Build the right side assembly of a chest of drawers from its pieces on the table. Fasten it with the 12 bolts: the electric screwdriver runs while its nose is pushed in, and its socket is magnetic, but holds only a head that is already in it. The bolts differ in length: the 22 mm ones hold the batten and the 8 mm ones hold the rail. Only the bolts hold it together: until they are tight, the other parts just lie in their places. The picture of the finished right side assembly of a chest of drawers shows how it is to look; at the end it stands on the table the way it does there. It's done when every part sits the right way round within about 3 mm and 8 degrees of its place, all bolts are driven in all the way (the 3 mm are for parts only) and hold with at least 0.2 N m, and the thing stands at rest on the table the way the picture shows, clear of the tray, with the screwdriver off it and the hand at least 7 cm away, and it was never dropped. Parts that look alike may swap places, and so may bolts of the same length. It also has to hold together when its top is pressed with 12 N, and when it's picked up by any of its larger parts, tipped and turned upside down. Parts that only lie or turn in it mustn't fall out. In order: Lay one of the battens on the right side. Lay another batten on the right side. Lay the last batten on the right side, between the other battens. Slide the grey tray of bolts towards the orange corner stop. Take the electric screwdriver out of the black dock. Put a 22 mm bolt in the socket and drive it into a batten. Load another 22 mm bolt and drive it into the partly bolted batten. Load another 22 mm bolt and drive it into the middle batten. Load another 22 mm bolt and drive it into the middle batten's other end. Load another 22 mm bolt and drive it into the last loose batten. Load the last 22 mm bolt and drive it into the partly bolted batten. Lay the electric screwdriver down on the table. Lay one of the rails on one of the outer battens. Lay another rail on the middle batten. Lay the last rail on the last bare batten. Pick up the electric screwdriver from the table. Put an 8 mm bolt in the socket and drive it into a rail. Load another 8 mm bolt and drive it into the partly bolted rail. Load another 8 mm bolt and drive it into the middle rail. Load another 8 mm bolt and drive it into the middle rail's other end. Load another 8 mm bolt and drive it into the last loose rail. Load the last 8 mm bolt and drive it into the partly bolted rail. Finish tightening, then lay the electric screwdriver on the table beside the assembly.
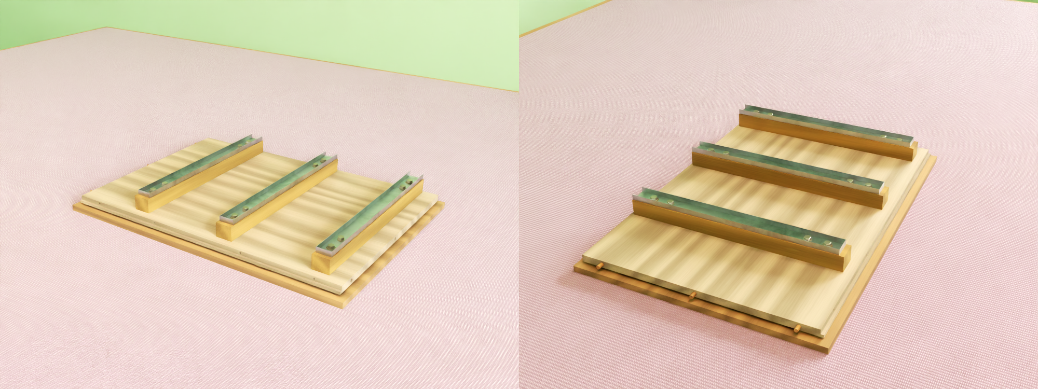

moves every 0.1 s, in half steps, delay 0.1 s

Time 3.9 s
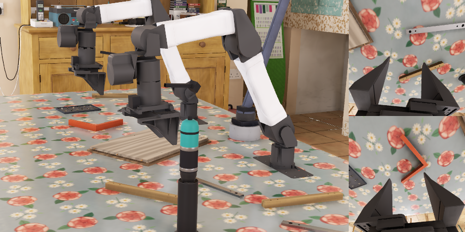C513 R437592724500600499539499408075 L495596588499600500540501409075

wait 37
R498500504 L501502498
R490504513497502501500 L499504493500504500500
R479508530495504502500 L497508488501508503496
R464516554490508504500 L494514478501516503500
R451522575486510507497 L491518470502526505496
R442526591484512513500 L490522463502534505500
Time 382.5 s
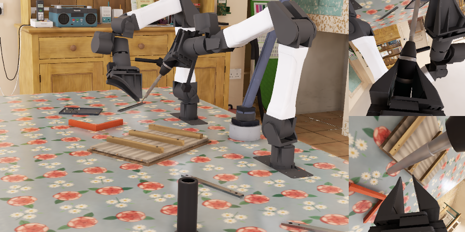C513 R473593699519586453539449423019 L498556710445512582423454455034

R572542433511480494500 L552492433507474447500
R570550428509486493496 L557504433506474446500
R571554424509488495500 L562512431504472445500
R570554423509490495500 L567518429504472445500
R569552425506492496500 L570518428502470449500
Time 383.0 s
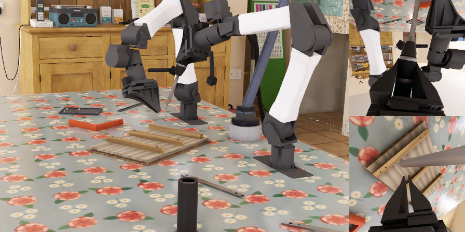C513 R489601687531588463549452427008 L508555698440528575420479444034

R564550432505494498492 L565522428502472453500
R555548443504496500500 L550528432502474460500
R540548458 L531532443502480470500
R523548473502502501500 L511528463504488484500
R509544484 L497520481
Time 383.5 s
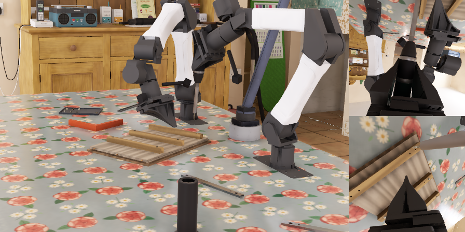C513 R502610677536588469553453429000 L518560686440544566425498433034

R498536488 L491506496508498501500
R495526491 L490494509
L490484513512502507500
hold
hold
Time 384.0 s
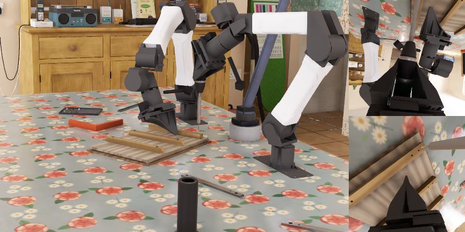C513 R502615676536588469552453428000 L518567682441549564427500432034

hold
hold
hold
hold
hold
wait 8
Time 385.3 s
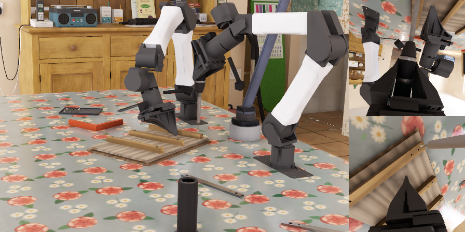C513 R502615676536588468552453429000 L518566683441549564427500432034

hold
hold
hold
hold
hold
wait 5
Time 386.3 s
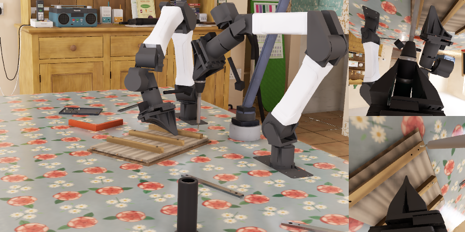C513 R502615676536588468552453428000 L518566683441549564427500432034

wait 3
L490472513
L486474512
L485478509
L483480508
hold
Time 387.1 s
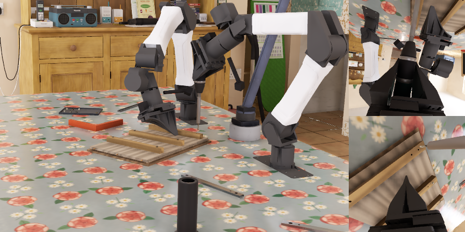C513 R502615676536588468552453428000 L518567682440549564427500432034

L486476512
hold
hold
hold
hold
hold
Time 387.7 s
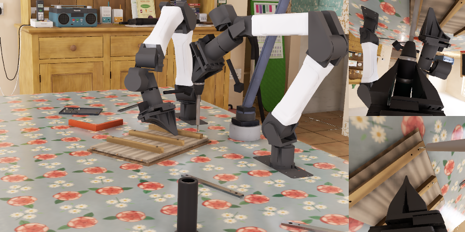C513 R502615676536588468552453428000 L517568682441549564427501432034

hold
hold
hold
hold
hold
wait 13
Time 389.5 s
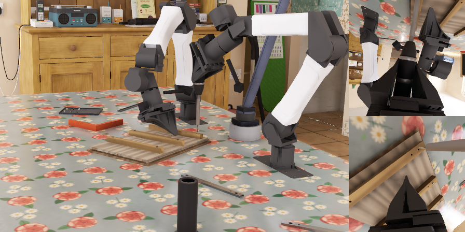C513 R502615676536588468552453428000 L517568682441549564427501432034

hold
hold
L488470512
L485470509
hold
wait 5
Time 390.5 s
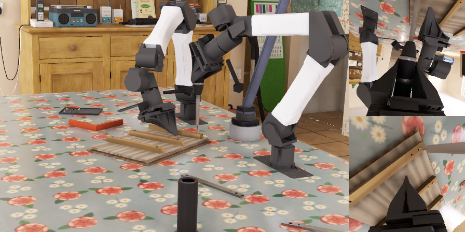C513 R502615676536588468552453428000 L517568681441549564427501432034

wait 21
L488472512
L488474512
L488476512
L488478512
L486478513
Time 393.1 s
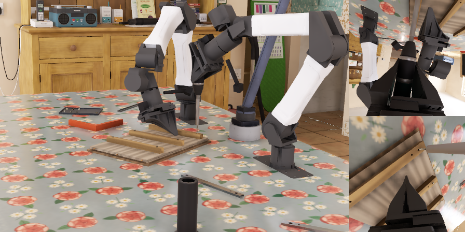C513 R502615676536588469552453428000 L517568681441549564427501432034

L486476513
L485476515
L487476516
L487476514
L487476514
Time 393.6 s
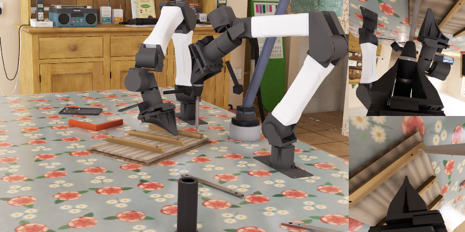C513 R502615676536588469552453428000 L517569681441549564427501432034

hold
hold
hold
hold
hold
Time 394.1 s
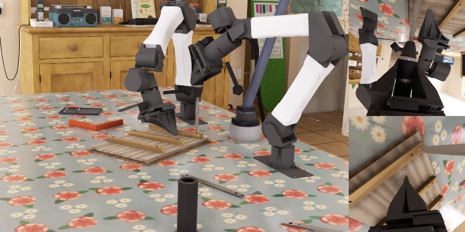C513 R502615676536588469552453428000 L517570681441549564427501432034

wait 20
R497504497 L487476514
R498504495 L487480514
R497506497 L487484514
R496508498 L487484514
R494512499502502505500 L487484514
R493514501503500508500 L491488511509502510500
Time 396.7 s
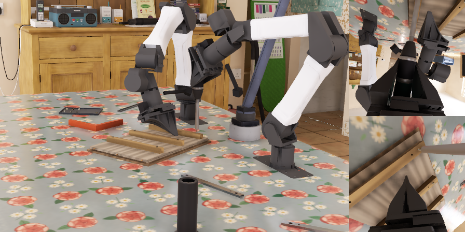C513 R502615676536588469552453428000 L517571681441549564427501432034

R490516502505500509500 L498498506504502506500
R488516503504500510500 L503510497497502501500
L508526491492502494500
L513540484487502490500
L518548479483502488500
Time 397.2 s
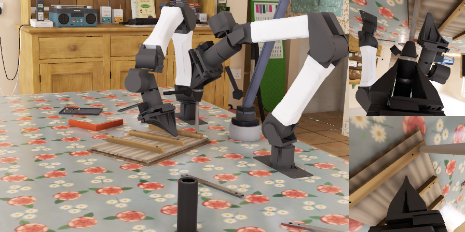C513 R502616676535588469552454428000 L517573681441549564427502432034

L518550477481502488500
L518548477
hold
hold
L516544477
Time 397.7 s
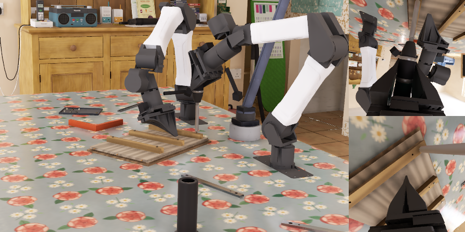C513 R502616676535589469552454428000 L517575681442549565427502432034

L516546477
hold
hold
hold
hold
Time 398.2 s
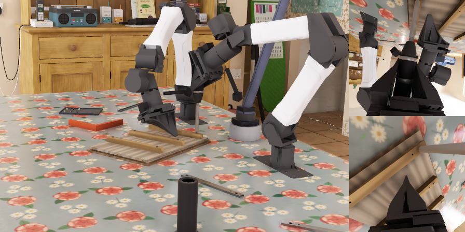C513 R502616676535589469552454428000 L517575681442549565426502433034

hold
L516544477
hold
hold
hold
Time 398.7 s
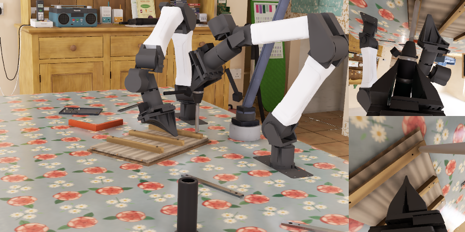C513 R502616676535589469552454428000 L517575681442549565426502433034

hold
L516544477
hold
hold
L516544477
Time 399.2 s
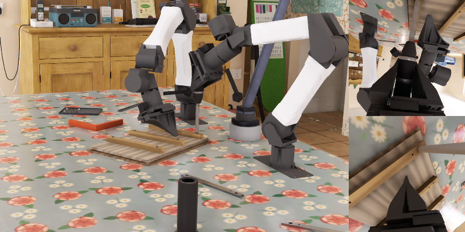C513 R502616676535589469552454428000 L518575681442549565426502433034

L516546477
hold
hold
hold
L515544474
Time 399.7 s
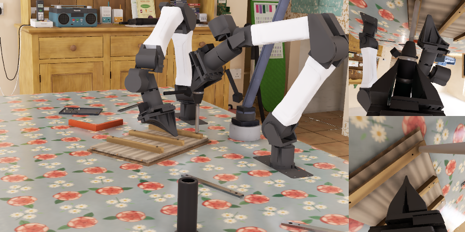C513 R502616676535589469552454428000 L518576681442549565426502433034

hold
hold
hold
hold
hold
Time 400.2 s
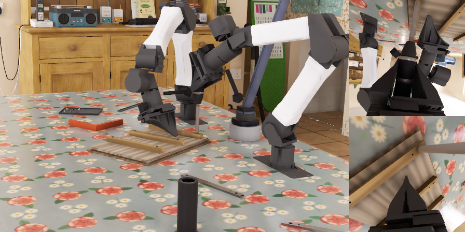C513 R502616676535589469552454428000 L518576681442549565426502433034

hold
hold
L516544477
L516546477
hold
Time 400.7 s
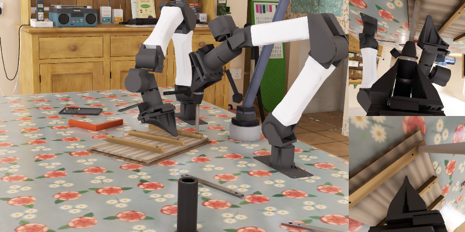C513 R502616676535589469552454428000 L517576681442549565426502433034

hold
hold
hold
hold
hold
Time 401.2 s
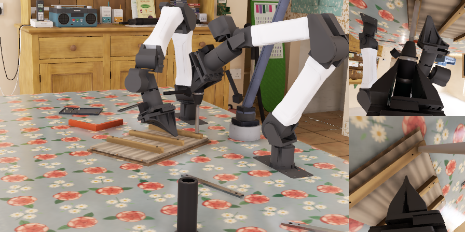C513 R502616676535589469552454428000 L518576681442549565426502433034

hold
hold
hold
hold
hold
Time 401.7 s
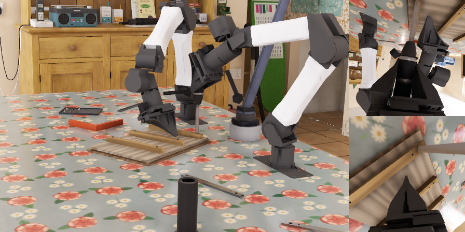C513 R502616676535589469552454428000 L517576681442549565426502432034

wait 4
L516540478483500488500
R488512503 L510528482486500492500
L505512489493500497500
L499488497500500504500
L493468506507500509500
L489454511513500514500
L484446513515500515500
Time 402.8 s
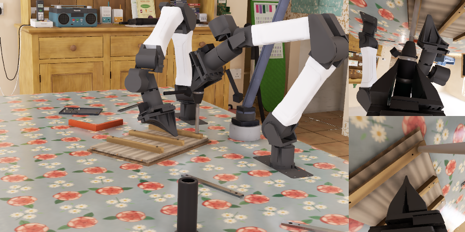C513 R502616676535589469552454428000 L517575681441548565426501432034

L483442514515500515500
L486442513
L491448511511500511500
L496460505506500507500
L497468503503500503500
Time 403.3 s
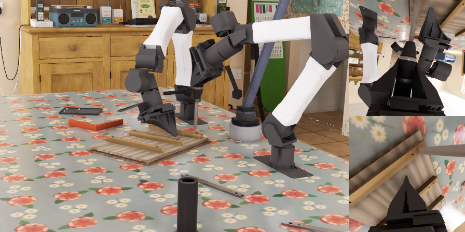C513 R502616676535589469552454428000 L517570681440544566426501432034

hold
L495484502503500503500
hold
hold
hold
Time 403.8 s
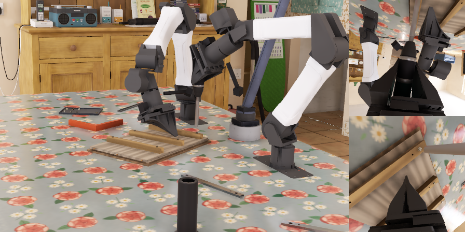C513 R502616676535589469552454428000 L517569681440546565427501432034

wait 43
R491506501502502505500
R497498497499502502500
R499490497500502500500 L492476509
R497480501 L490468513507504509500
R488468503501506503500 L484454522509508515500
R475456509504512502500 L477442529510512524500
R455458514508522501500 L473444538506520531500
R432468521513534499500 L467450547505526539500
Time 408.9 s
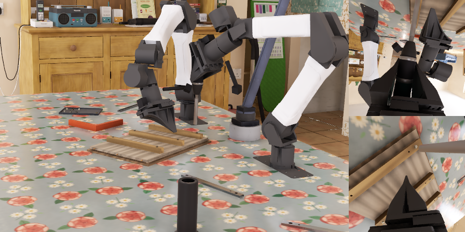C513 R500611675534588467551453428000 L516567682441545567425500434034

R416482534519542497500 L464454554503532545500
R406490543520548498500 L462454558502534551500
R403494548521552496500 L463456561503536554500
R404498553521552496500 L463454561504536558500
R406500553521554496500 L466452559503536560500
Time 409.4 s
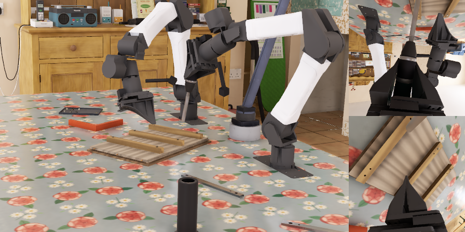C513 R483607681525590465529459414000 L512567688445539574417483447034

R409500557521554496500 L469446558505536561500
R409498561519554495500 L470442559506536563500
R408498567519554495500 L473442563508534564500
R407500571520554498500 L471444568509534565500
R407504576520554498500 L466444570511532566500
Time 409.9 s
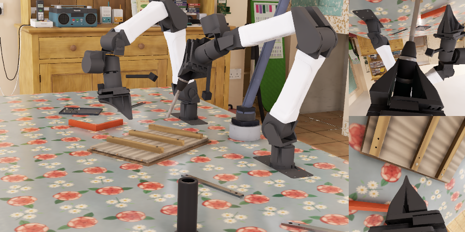C513 R464607691515593467498467406000 L508567696452529583415461464034

R410506579520554498500 L460446574512530568500
R416510584520554498500 L459444576516528570500
R421510588520554498500 L461442577517526572500
R423510593519554497500 L466440575519526573500
R426510597519554497500 L469436572521524574500
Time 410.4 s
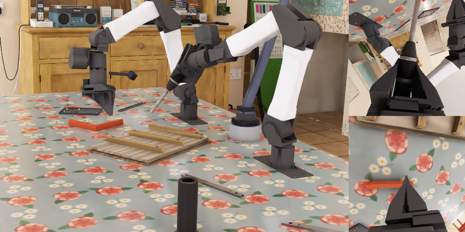C513 R448607706506596472466476409000 L503569707459519589423440478034

R430510603519554497500 L473438569523522575500
R438508606519554495500 L477440564523522575500
R442508610519554495514 L483442560523520575500
R447510614518554494506 L489442556524520576500
R456514618518554493496 L495442557526520576500
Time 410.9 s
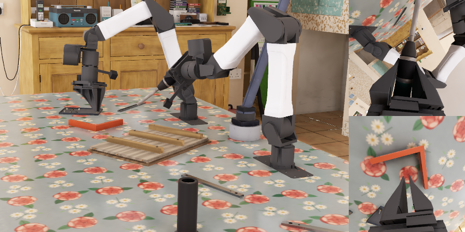C513 R434609725499598481438484424014 L498572718467507594441421485034

R463516623518554493500 L503446554526522576500
R470518626519554491504 L511450550528522577500
R481516627519554491500 L516452544529520575500
R488514625517554490503 L517456536529518571500
R497514620517552490500 L514454523526512561500
